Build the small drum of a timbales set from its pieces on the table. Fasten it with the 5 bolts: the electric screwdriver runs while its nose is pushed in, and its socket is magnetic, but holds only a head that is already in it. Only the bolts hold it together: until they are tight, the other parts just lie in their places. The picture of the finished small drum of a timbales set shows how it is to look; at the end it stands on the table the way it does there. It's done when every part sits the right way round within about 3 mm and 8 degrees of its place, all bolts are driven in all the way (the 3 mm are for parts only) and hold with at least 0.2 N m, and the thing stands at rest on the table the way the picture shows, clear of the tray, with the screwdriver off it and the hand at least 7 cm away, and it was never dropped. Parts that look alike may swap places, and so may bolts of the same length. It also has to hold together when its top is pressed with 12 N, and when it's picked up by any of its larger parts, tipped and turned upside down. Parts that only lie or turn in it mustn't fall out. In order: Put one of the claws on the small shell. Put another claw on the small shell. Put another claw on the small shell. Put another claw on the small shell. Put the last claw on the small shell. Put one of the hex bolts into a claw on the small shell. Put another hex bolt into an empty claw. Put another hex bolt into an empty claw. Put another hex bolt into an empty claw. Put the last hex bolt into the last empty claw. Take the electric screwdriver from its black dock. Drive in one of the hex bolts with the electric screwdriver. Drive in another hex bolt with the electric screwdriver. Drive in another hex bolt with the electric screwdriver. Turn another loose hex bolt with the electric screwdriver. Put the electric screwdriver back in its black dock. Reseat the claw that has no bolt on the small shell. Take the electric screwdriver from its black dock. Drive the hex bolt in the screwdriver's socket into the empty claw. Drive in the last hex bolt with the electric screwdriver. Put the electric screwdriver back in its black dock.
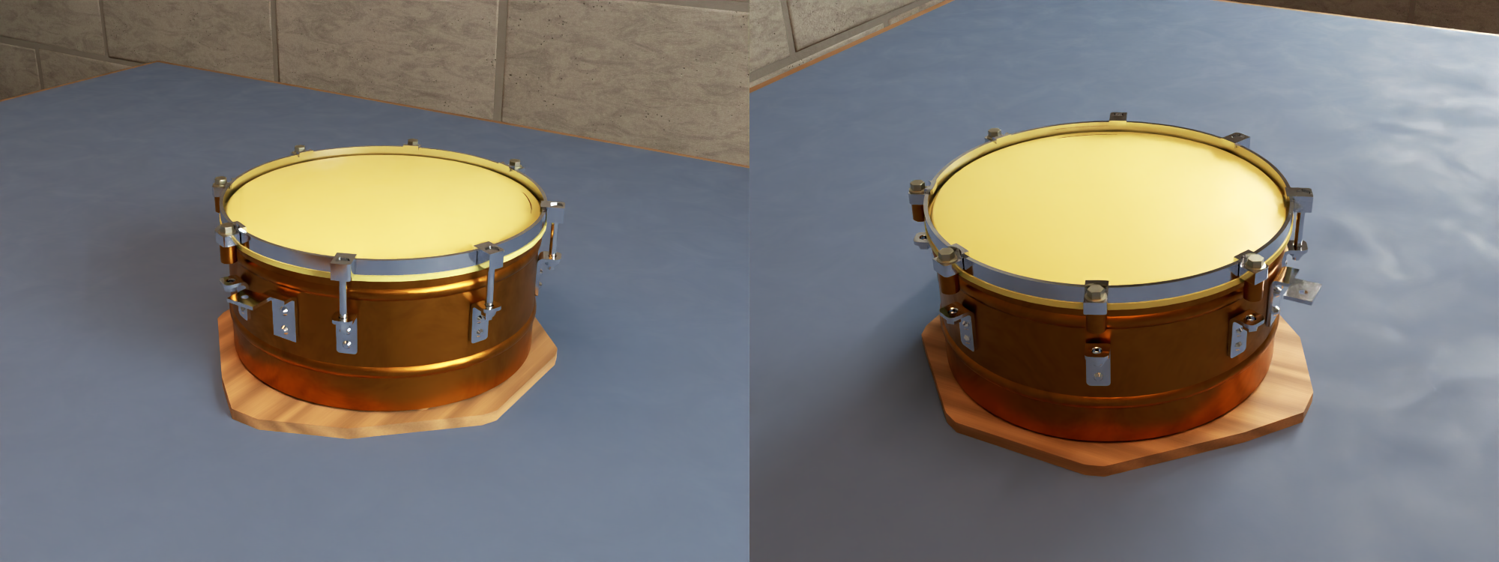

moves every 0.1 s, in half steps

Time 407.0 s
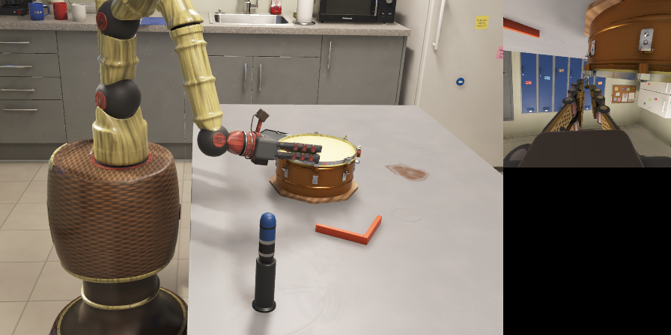C523 R545633604592521532465510593011e447526614

R499502502
R499504502
R498502504
R498504504
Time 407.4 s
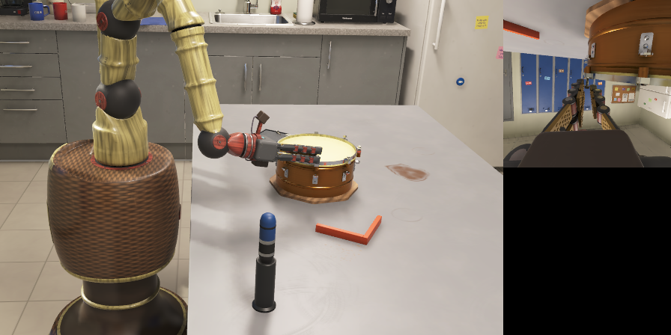C523 R545634604592521532465510593011e448527613

R496504503
R497506501
R497506501
R499506502
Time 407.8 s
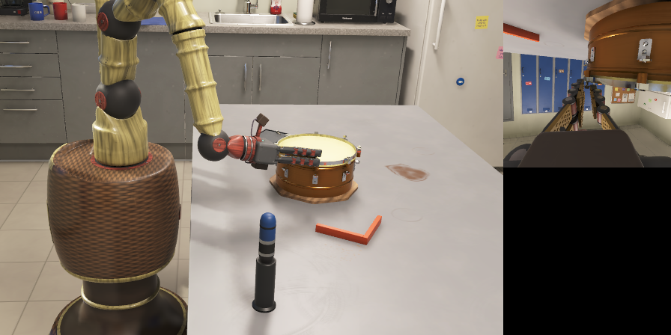C523 R545636604592521532465510593011e449528612

R499506502
hold
R498496504
hold
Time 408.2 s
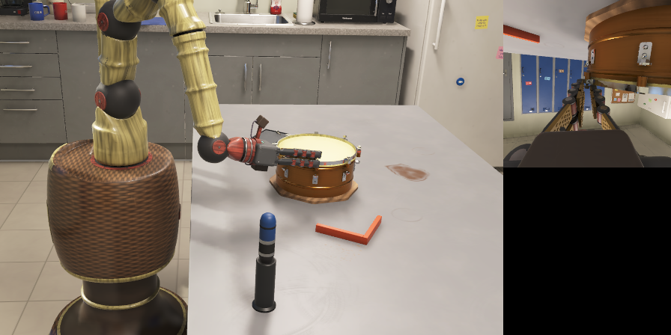C523 R545637604592521532465510593011e449529612

hold
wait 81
R499496502500500500514
hold
hold
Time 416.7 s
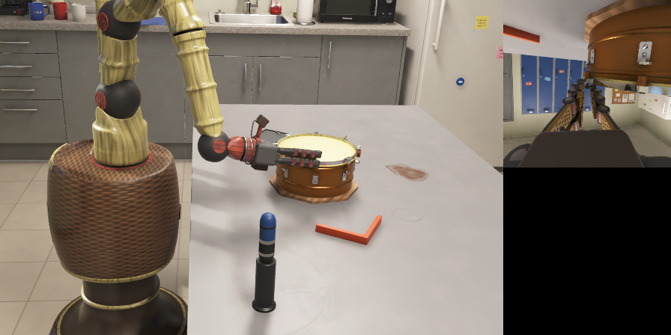C523 R545637604592521532465510593011e449528612

hold
hold
hold
hold
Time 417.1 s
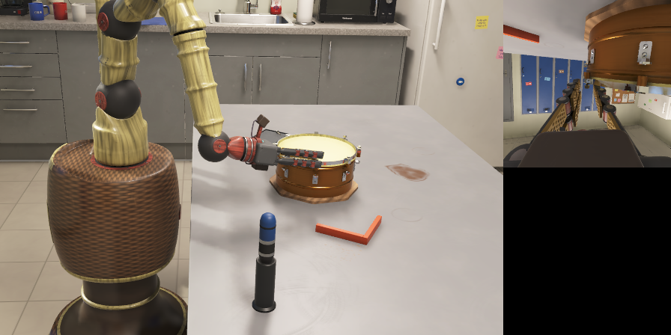C523 R545637604592521532465510593025e449528612

hold
R493492501500500500497
R482480495
R471462495500498500500
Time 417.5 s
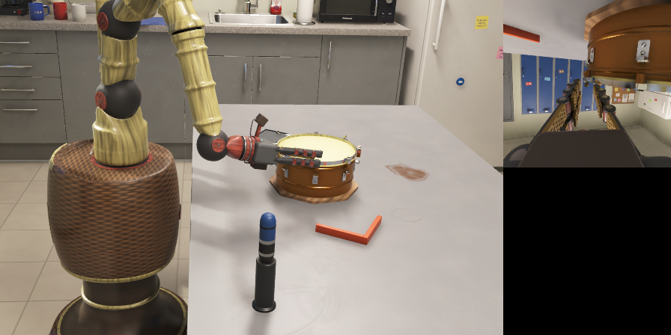C523 R543635604592521532465510593025e447527613

R467444504500488504500
R469434522500478509500
R475440546501466516500
R482454567500456522500
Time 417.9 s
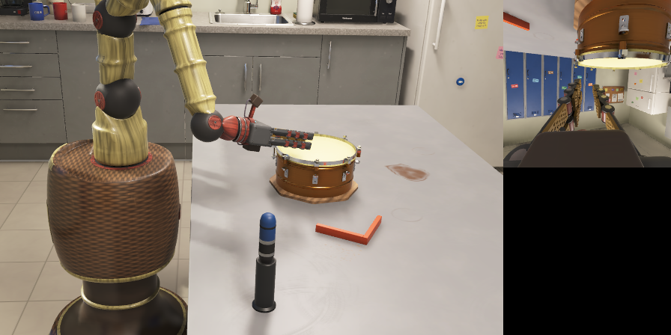C523 R537623608585527545451507587022e439519619

R486472580497452523500
R485484587495454524500
R485494591490454524500
R485498591489456521500
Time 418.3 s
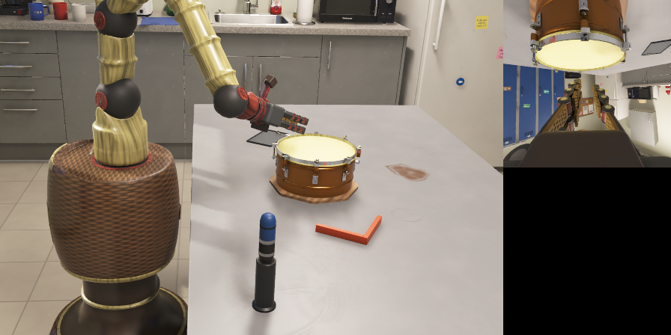C523 R535619626560543568425499566022e439514624

R487504592487458521500
R487504592485460521500
R486504594482462518500
R487508592480462517500
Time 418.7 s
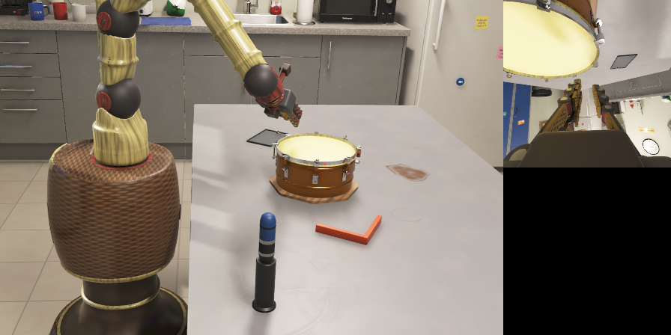C523 R532621645531558576410493543022e443513631

R489512589478464513500
R492516588477466511500
R495518589478468509500
R496520592476470508500
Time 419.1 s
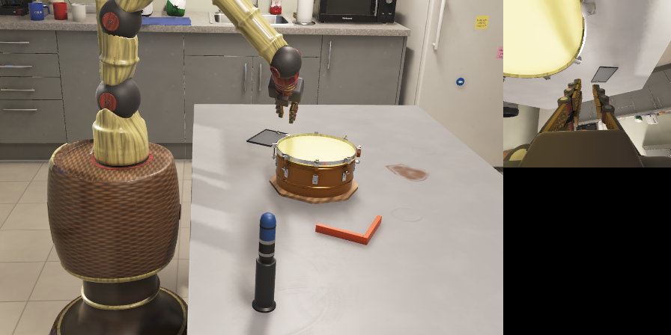C523 R531625665506572569403489520022e447512639

R495522589474470503500
R494522589475472501500
R492524588476474499500
R491526589476474495500
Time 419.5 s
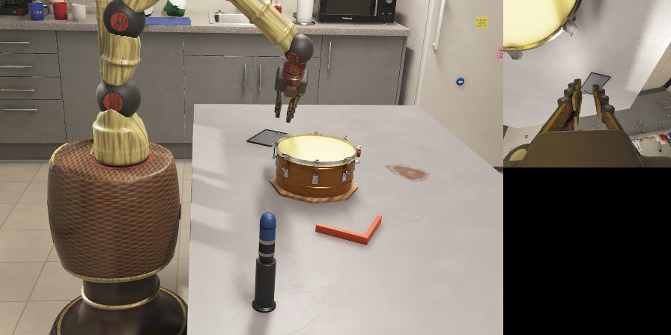C523 R530631685491584553401489501022e451513649

R490526591475474492500
R492524592476474490500
R494526591479476487500
R496530588480476486500
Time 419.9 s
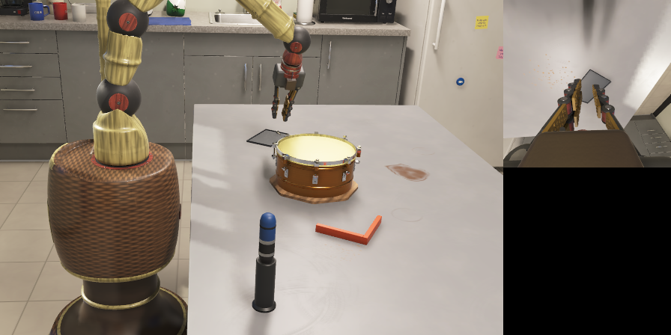C523 R528638706489593534402494483022e453514661

R496530583481476484500
R498530584485476481500
R501530583486478479500
R501532583487478478500
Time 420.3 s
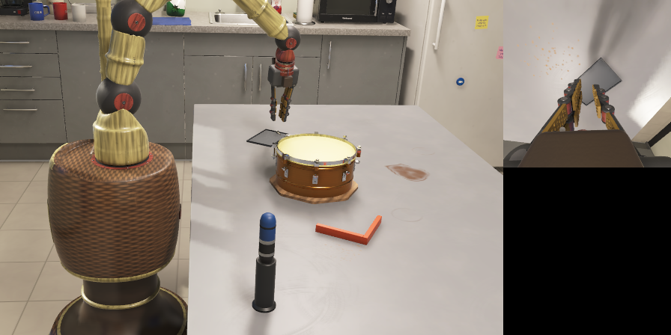C523 R528645724496598519406503465022e454517673

R502532581489478477500
R500534576493478479500
R499530564496480480500
R498528553497486483500
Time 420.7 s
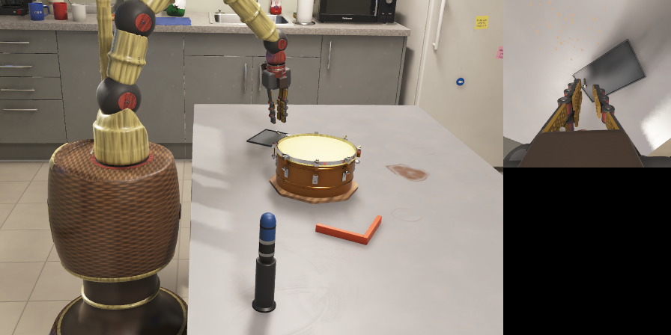C523 R528653742509599513414514450022e455521684

R497524532
R496520516502498496500
R496512503
hold
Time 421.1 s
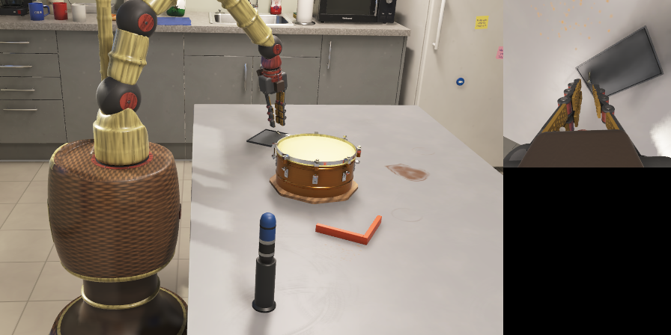C523 R527658747513598512417517447022e456523688

hold
hold
hold
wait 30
R498496499500500500495
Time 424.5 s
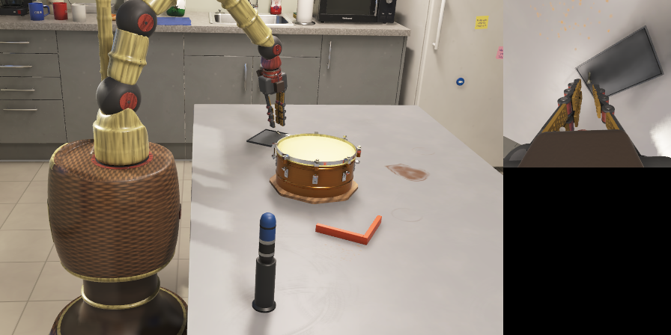C523 R527658747513598513417518448022e456523688

R497502496500498500500
R497508496500496500500
R496510496500496500505
R497508496
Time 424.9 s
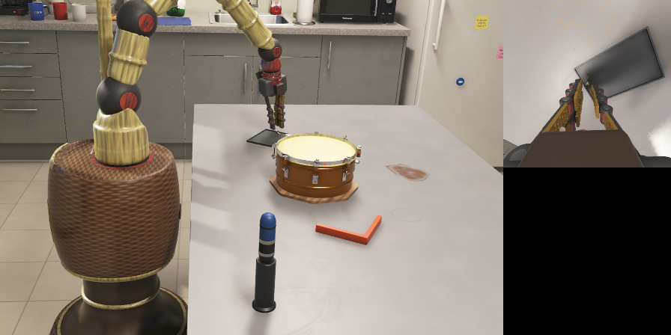C523 R527661746512598513418517446016e457524688

R497506496500496500500
R499508497
R501508498
R500508500
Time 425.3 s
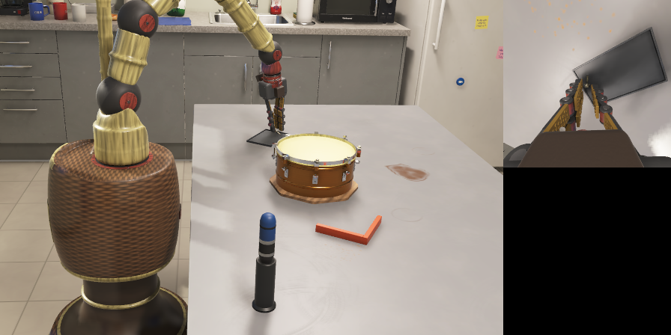C523 R527663746512598513419517444017e458525689

R498506499
R498506499
hold
hold
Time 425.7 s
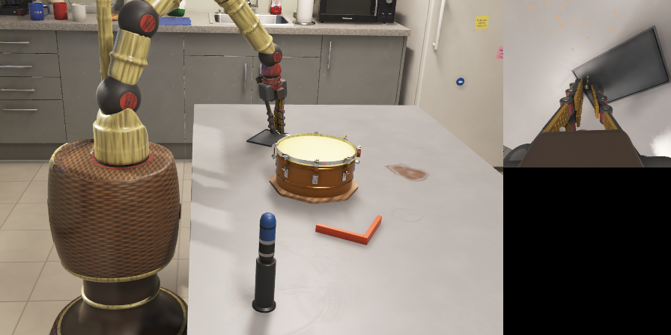C523 R527665746512598513419517444017e459526689

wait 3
R497498496501500498493
hold
hold
R498496499500500500504
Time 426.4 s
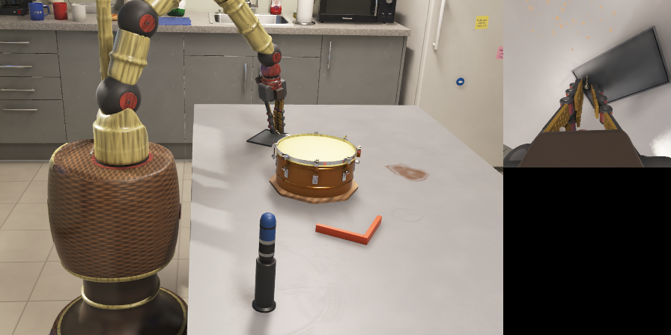C523 R527665746513598513419518444017e458526689

hold
hold
R497496492500500500508
R492496480
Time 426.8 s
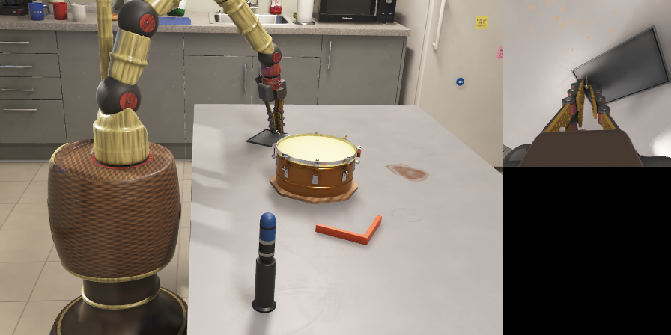C523 R527665746512598513419518444012e458526689

R488496474
R486496475
R489496481500500500514
R494496490500500500505
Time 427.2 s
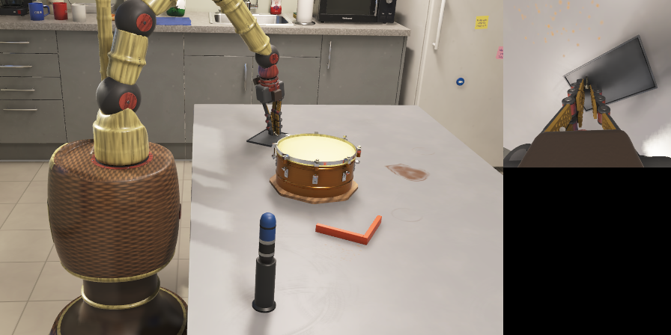C523 R525665741512598513419518444011e457524686

hold
hold
hold
hold
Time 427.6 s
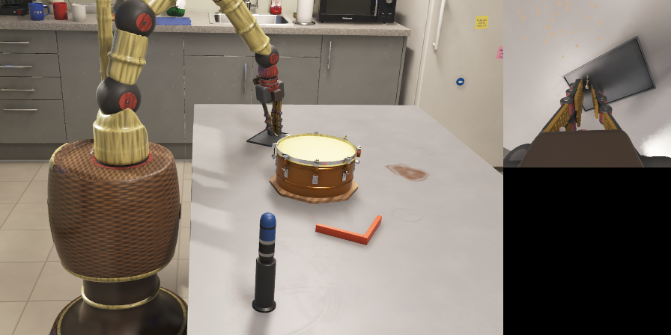C523 R525665741512598513419518444017e457524686

hold
hold
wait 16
R498496499496498503500
R499494502488498505500
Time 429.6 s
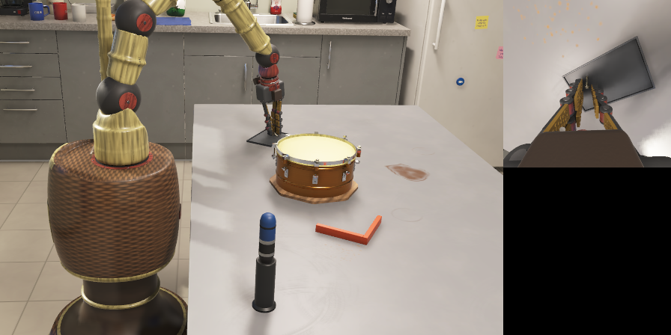C523 R525664741511599511419515443017e457524687

R501494503482498504500
R499496502479500505500
R498498499481500506500
R498498499484498505500
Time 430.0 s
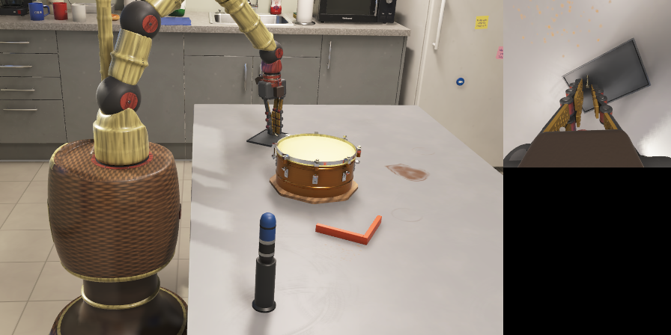C523 R525664742507600497419504441017e459527692

R497500496489498504500
R497502496495500502500
hold
R499496497
R498496499
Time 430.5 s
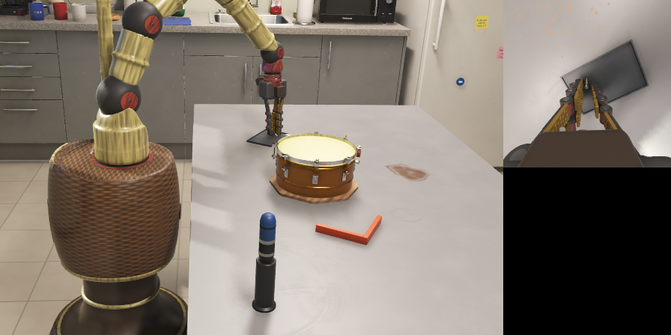C523 R525665741505600493419500441017e460529694

hold
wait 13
R499496497
R500496496500500500483
hold
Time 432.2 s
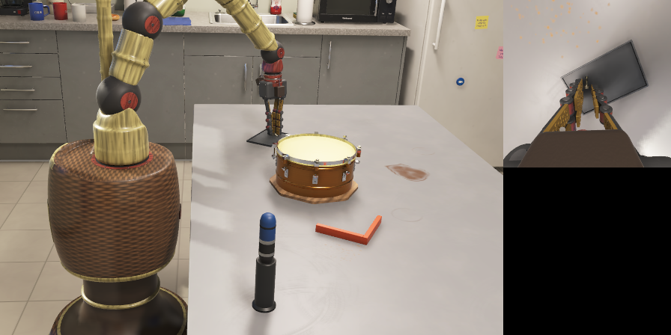C523 R525665741505600493419500441017e460529694

hold
hold
hold
hold
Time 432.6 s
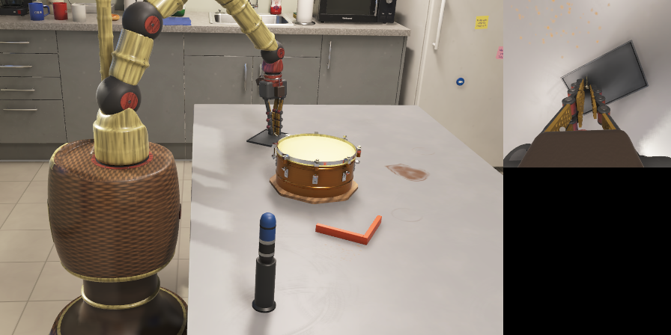C523 R525665741505600493419500441011e461529694

hold
hold
hold
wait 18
R500484496
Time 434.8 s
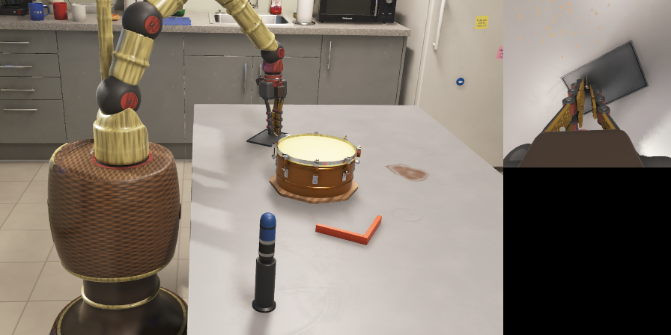C523 R525665741505600493419500441011e461529694

R500466491
R496452471496492500500
R496448446488482501500
R497452429481472502500
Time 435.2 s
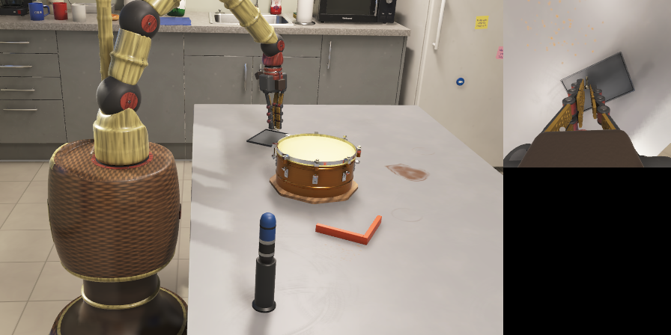C523 R525657735506599490423498436011e457524689

R501458427474460503500
R501462427469454504500
R502462425468452506500
R499464426467452508500
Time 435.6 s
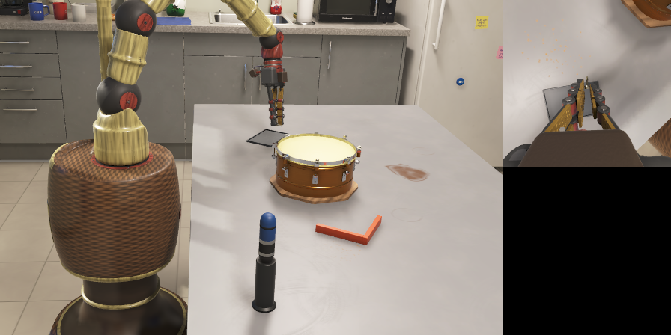C523 R525649719509596473447482417011e453520686

R497464427466452510500
R497464427465452512500
R498464423466454514500
R500466424465454516500
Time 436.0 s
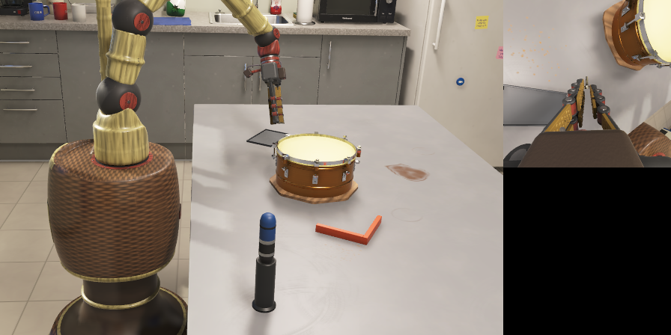C523 R525642703514588455481458411011e450518683

R501466427466454519500
R498468428465454520500
R497468427465454520500
R496470428465456520500
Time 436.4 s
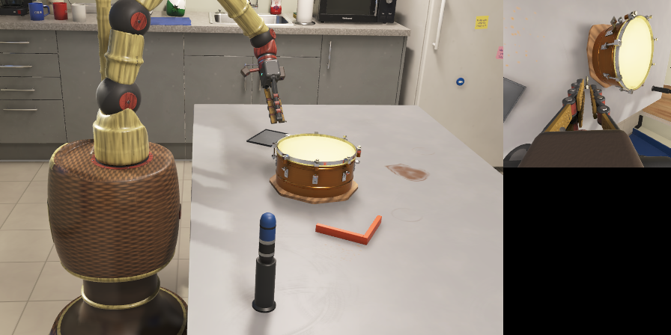C523 R525635687520578441518437424011e447516680

R497472429464456522500
R497474429462456526500
R497474429462458526500
R498474428462458526500
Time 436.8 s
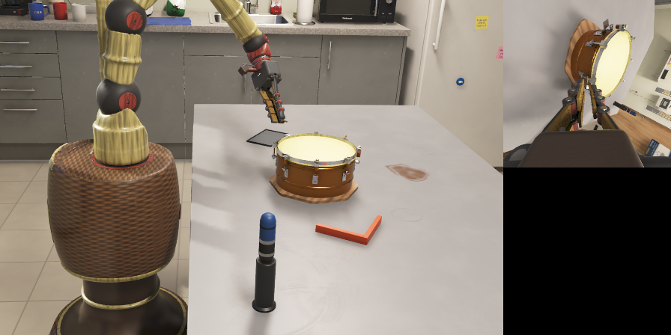C523 R525630672529565430550427453011e444514677

R497474425463458529500
R497476425462460530500
R497478425461460529500
R498482428461460529500
